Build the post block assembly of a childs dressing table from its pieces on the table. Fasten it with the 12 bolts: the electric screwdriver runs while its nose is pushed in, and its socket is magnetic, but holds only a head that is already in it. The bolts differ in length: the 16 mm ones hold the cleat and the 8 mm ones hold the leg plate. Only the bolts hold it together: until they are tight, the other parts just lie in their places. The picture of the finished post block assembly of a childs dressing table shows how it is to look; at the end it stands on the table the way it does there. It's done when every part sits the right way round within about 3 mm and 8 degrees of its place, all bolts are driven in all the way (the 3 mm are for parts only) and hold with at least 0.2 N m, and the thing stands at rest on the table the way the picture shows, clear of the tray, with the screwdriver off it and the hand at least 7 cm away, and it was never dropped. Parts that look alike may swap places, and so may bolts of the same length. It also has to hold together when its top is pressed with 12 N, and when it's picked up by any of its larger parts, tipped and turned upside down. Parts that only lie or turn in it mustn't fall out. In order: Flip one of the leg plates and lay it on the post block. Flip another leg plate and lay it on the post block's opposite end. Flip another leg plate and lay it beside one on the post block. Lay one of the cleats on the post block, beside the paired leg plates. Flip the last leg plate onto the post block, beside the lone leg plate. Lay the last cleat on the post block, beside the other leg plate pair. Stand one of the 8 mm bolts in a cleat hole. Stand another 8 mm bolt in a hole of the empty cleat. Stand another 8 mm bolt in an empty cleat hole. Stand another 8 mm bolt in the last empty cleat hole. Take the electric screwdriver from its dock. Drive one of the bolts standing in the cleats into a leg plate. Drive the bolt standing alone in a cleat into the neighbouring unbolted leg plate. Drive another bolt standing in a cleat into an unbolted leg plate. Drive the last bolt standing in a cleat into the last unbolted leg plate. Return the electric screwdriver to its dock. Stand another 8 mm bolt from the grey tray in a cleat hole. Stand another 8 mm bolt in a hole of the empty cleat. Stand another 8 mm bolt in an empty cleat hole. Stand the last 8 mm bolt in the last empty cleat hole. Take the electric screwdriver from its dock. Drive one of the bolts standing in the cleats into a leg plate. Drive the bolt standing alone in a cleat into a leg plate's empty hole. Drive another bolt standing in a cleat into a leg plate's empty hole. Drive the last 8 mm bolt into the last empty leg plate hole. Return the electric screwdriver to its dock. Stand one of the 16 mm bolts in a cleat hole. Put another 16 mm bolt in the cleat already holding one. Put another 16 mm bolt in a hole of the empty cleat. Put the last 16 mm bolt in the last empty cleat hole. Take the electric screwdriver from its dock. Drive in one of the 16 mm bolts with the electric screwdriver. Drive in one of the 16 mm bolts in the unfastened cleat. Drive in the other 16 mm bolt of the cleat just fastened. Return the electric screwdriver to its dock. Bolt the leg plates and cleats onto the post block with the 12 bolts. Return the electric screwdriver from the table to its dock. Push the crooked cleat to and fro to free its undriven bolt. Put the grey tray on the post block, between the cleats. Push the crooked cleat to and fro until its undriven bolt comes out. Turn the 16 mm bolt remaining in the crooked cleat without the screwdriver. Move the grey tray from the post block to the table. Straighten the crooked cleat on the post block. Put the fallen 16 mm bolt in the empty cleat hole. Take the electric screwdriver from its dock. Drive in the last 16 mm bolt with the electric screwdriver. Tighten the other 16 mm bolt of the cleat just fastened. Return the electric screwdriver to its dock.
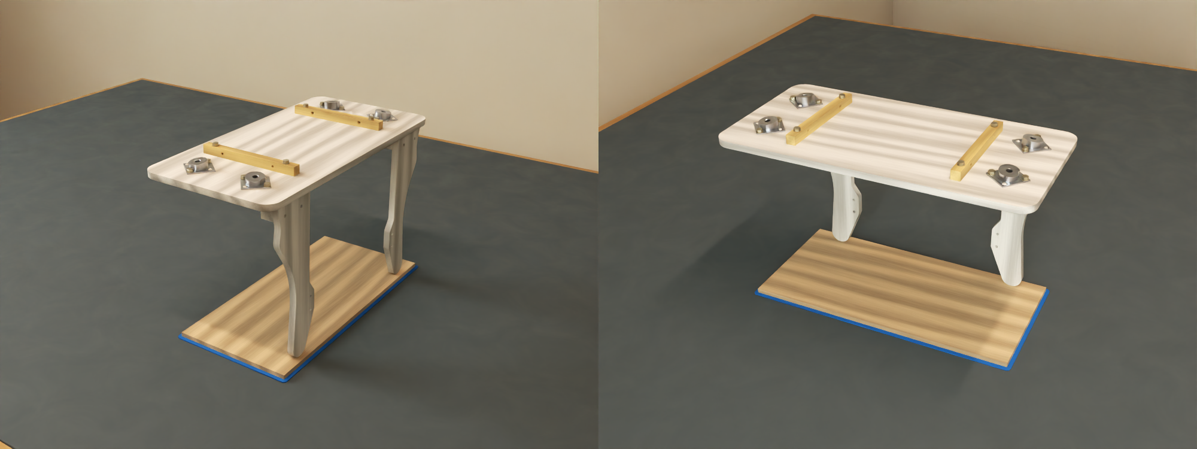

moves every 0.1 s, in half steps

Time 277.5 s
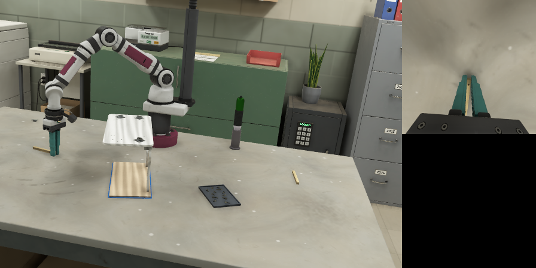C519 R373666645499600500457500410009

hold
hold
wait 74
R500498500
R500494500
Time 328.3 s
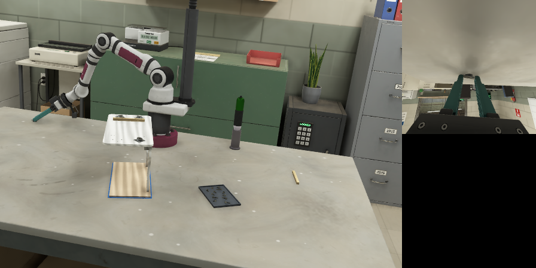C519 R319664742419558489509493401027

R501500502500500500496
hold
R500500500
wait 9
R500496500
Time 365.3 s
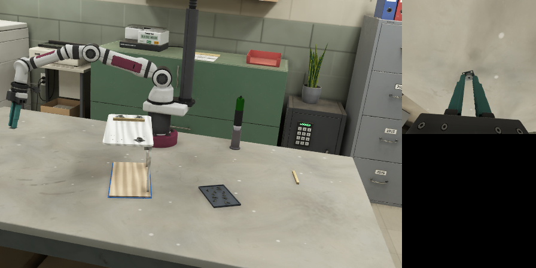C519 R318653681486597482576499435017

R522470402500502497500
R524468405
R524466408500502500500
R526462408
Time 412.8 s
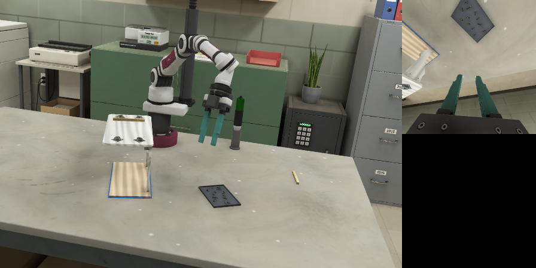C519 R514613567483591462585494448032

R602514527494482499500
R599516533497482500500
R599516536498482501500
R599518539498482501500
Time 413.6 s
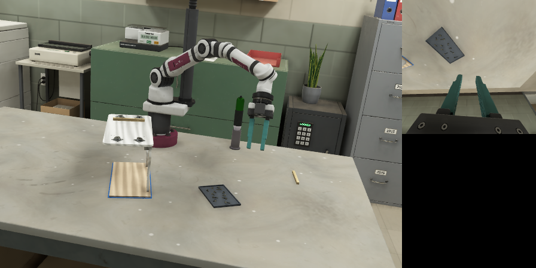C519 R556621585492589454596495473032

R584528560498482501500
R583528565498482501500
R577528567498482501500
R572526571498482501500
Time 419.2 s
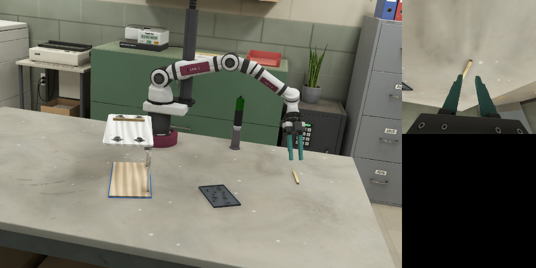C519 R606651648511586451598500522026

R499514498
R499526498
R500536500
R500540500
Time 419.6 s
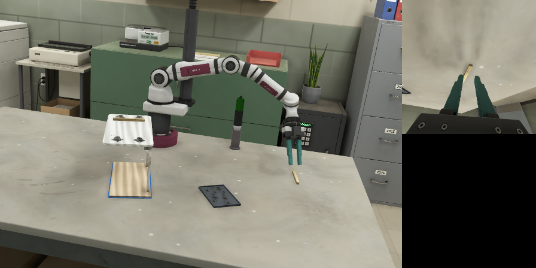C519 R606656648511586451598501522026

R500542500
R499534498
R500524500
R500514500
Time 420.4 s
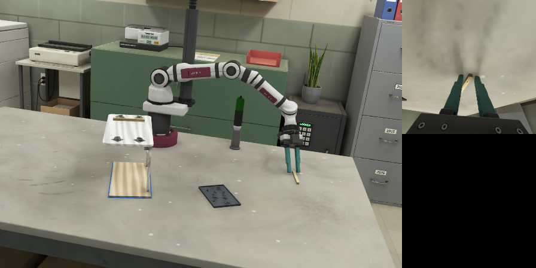C519 R605664648511586451597500522026

hold
hold
hold
R500500500500500500496
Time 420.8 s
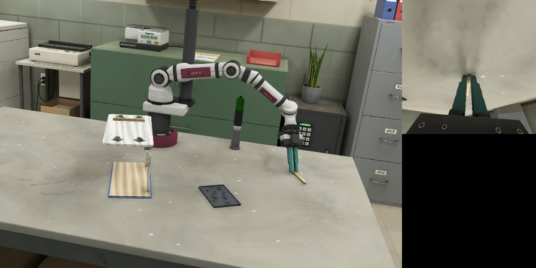C519 R605664648511586451597501522009

R500500500500500500495
R500500500500500500496
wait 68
R500498500
R500492500
R500484500
R495474496502504499500
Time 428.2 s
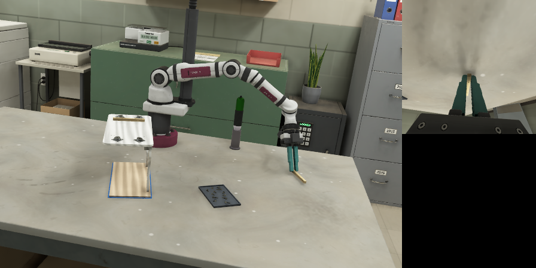C519 R605663648511586451597500522009

R487462490503508500500
R473454480506514501500
R460450470507520500500
R449452461510528497500
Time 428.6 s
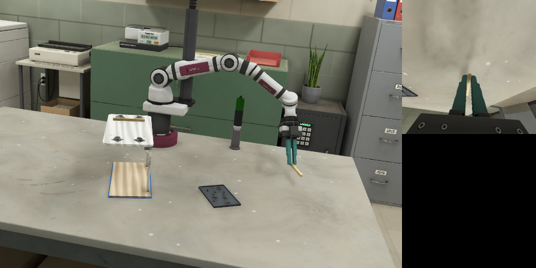C519 R600654644507588453599499513009

R441454457512534496500
R439454455514536495500
R441456457514536495500
R442458458514536495500
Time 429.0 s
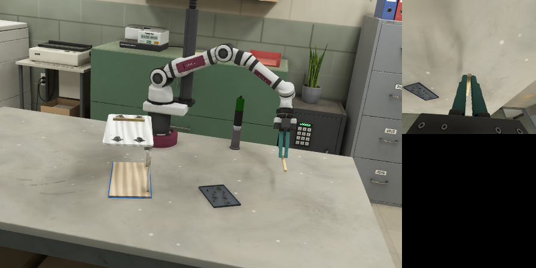C519 R588644635501592461599494489009

R443458460512536493500
R444456462512536493500
R445454463512536493500
R447456465511534492500
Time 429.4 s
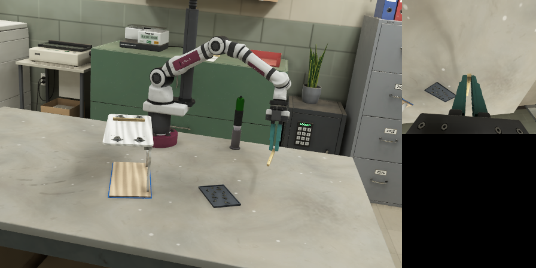C519 R577635627497595470593491463009

R449460465513534490500
R451460467513534490500
R452460469513534490500
R453460470512534489500
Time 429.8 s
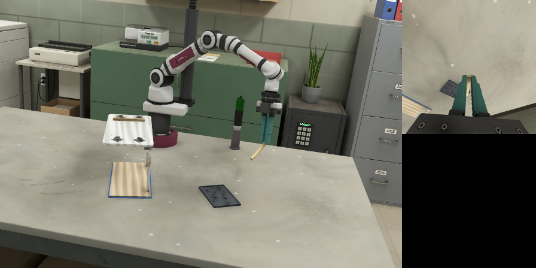C519 R566626620499598480580489441009

R454464472512534489500
R454466472513532488500
R454466472513532488500
R454468475513532488500
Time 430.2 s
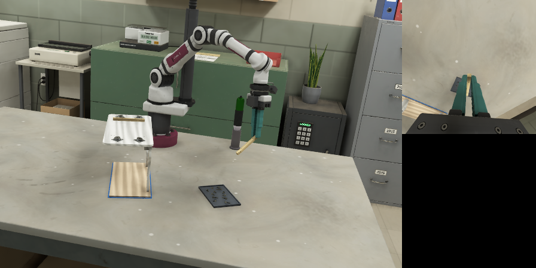C519 R557619614504599489562489423009

R453472477513532488500
R452474479514532489500
R451474481514532489500
R451476481514532489500
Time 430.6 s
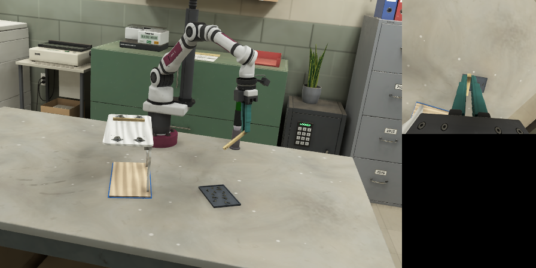C519 R547613609512599497542493409009

R451478481516532488500
R451478484516532488500
R449480485516530488500
R449484485518530487500
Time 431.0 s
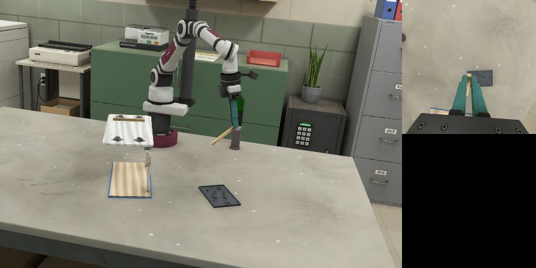C519 R537608606521598505519501402009

R450488487518530487500
R452490489518530487500
R451490491519530488500
R452492493519528488500
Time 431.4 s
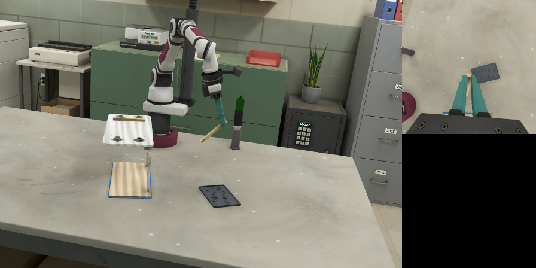C519 R528606603531594511501512401009

R454494495518528487500
R454494495519528486500
R452494496520528487500
R455494496520528487500
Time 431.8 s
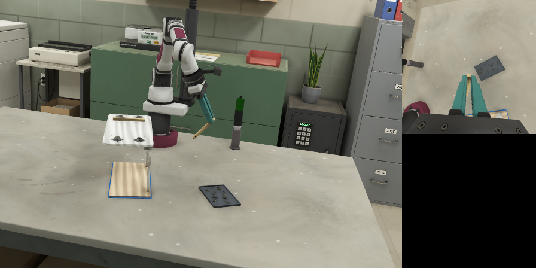C519 R516605602545588517480528406009

R455496496519528486500
R456498498519528486500
R456498498521528485500
R456496495521526485500
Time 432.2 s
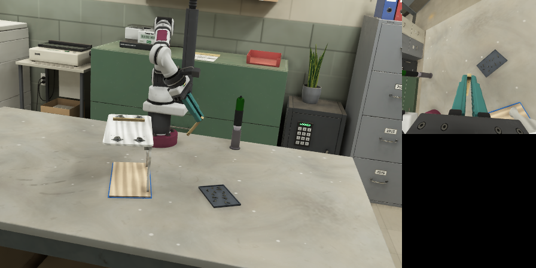C519 R507604601558580518465544417009

R455498496520526483500
R455500496518526484500
R454500495518526484500
R452502493518526484500
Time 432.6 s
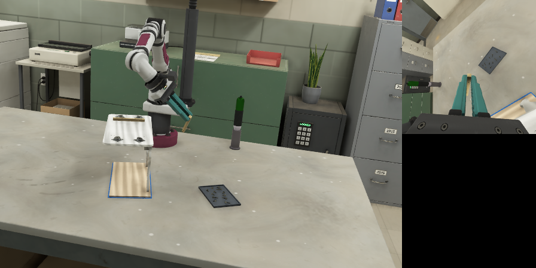C519 R497603600570569516457560432009

R454502495518528481500
R452502493518528481500
R451500494518526481500
R450502493516526481500
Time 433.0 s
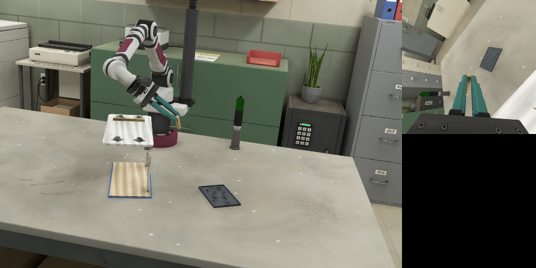C519 R489604599580559511454572448009

R448502491515528479500
R446504491515528479500
R443506490515526479500
R440506487513526480500
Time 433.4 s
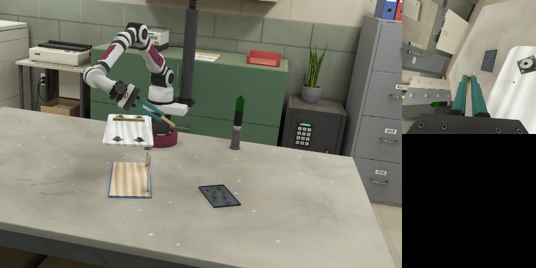C519 R476604596590544498458585468009

R439506485512528479500
R436506485512528479500
R433506487511528477500
R427506489511528477500
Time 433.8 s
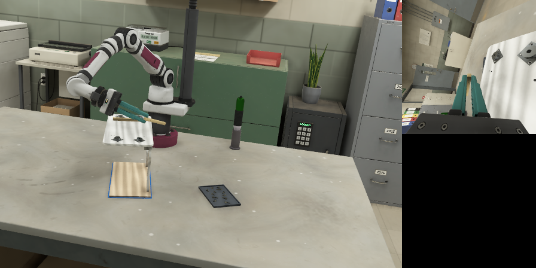C519 R462605593594530483468593484009

R424506492509528478500
R421508491506528478500
R418510494506530478500
R414512499505530476500
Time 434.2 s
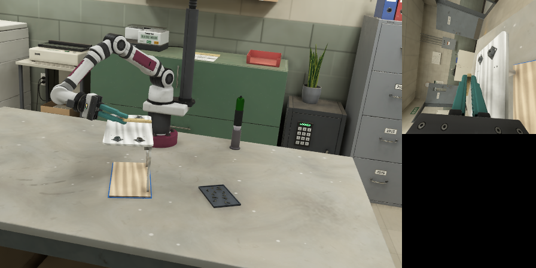C519 R446607591592516465481598495009

R414512502503530478500
R420516502503526480500
R432520503502522483500
R451522504500516487500
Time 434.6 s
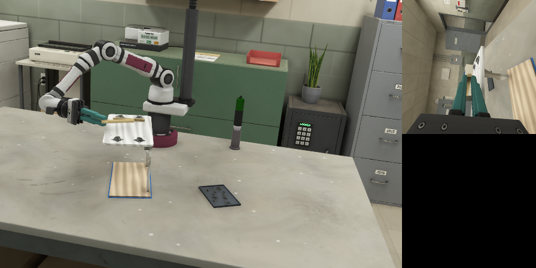C519 R429610592586504448496600499009

R470526503500510493500
R486526501500506497500
R497522500
R503516500
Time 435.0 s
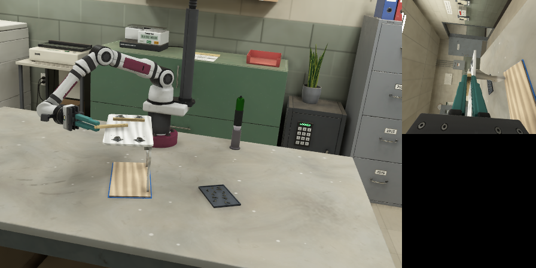C519 R425615592583500444499600500009

R503512500
hold
R500502500
R500502500
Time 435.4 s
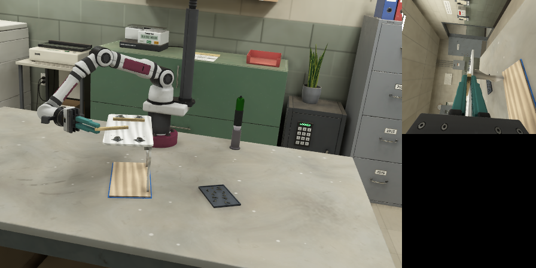C519 R425617592583501444499600500009

R500502500500500500517
hold
hold
R500500500500500503500
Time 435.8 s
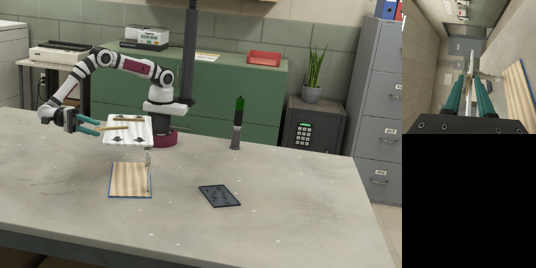C519 R425617592583500444499600500026

hold
hold
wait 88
R498500501
R494500505
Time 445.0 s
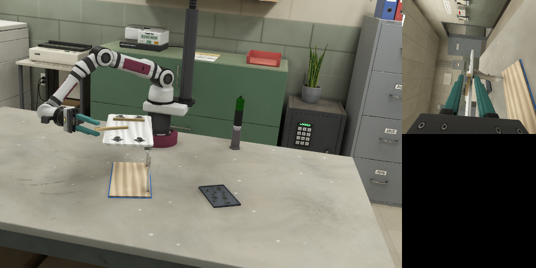C519 R425617592583501444498600500026

R487500510
R478498514
R474492519
R475486521498498504500
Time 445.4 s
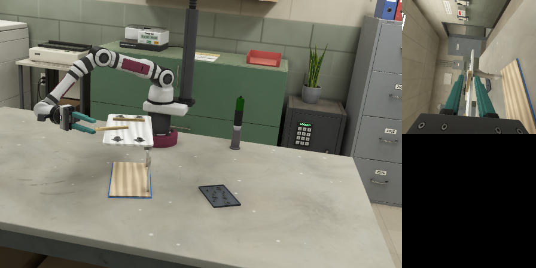C519 R421616595583501444498600500026

R481482522496496511500
R492482516493492518500
R502486513491488522500
R510490510489486528500
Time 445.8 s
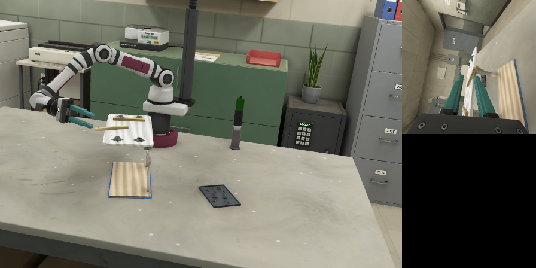C519 R419613598585508448487599495026

R514494509488484531500
R514494509487484532500
R512496509485484531500
R510500510485482531500
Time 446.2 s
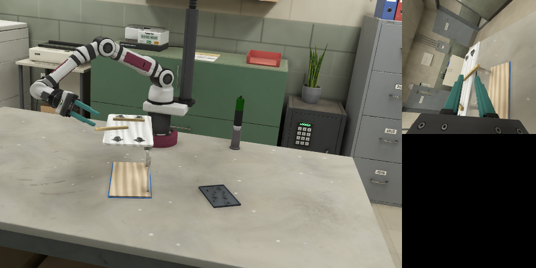C519 R422612601587525457464591480026

R509500508487482530500
R508498507487482530500
R505498506487480530500
R503500508485480531500
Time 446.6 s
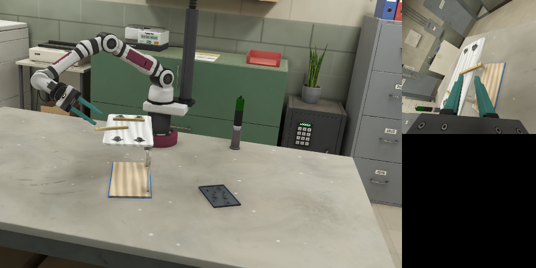C519 R423612602585540466449579466026

R502500506485480531500
R504500505487480530500
R502502503486478528500
R502502503487478527500
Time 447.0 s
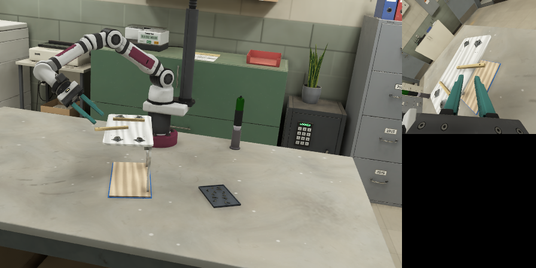C519 R424612603580554473441563449026

R501502502487476527500
R501500502487476527500
R500500500487476527500
R502500499487476527500
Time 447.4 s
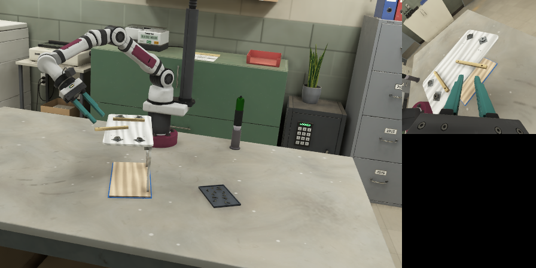C519 R424612604572566481441546434026

R503500498489474526500
R503500498488472524500
R502500496488472524500
R502500496489472523500
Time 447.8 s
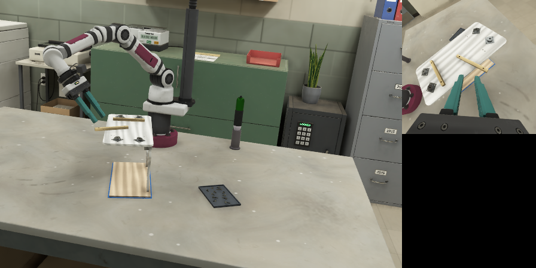C519 R424612603563577488449529419026

R504498495489472523500
R504498495489472523500
R506498495489470523500
R506496495491470522500
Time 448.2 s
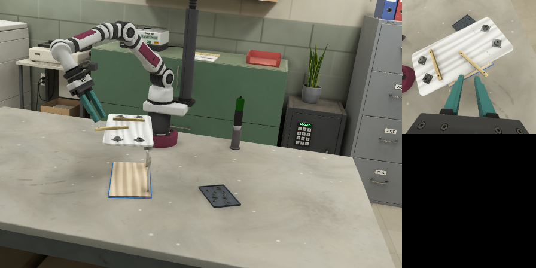C519 R425612602552586494464515408026

R508496494493470520500
R508496494492470519500
R510496493492468519500
R511496492493468520500
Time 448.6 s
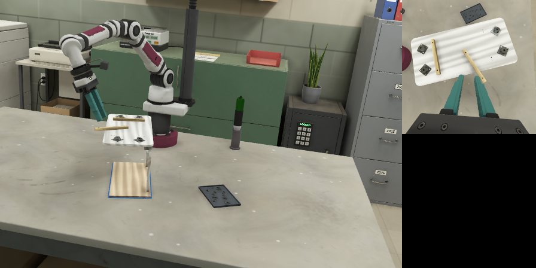C519 R427611601540592499484506401026

R511496492493468520500
R512494493493468518500
R512492493495466516500
R514492492495466516500
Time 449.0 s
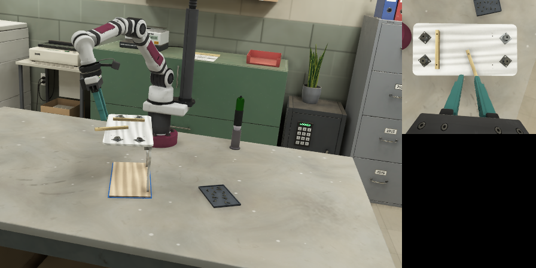C519 R429610599529596502505501400026

R516492491495468516500
R516492491495466516500
R514492492495468516500
R514496492496470515500
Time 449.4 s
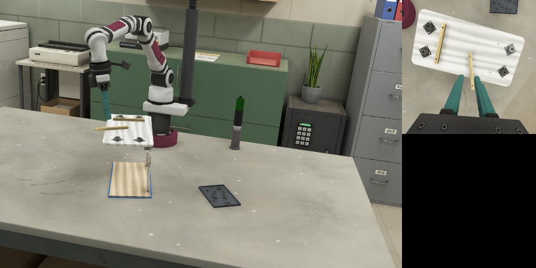C519 R433608597514599504532499405026

R512502493497474512500
R511510494497480510500
R508514497499488506500
R503516498500494503500
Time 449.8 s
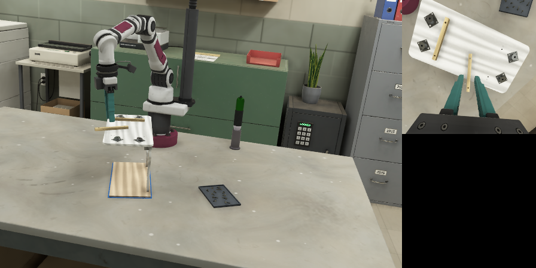C519 R435610596508600504544500410026

R500512500
R500506500
hold
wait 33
R500502500500500500494
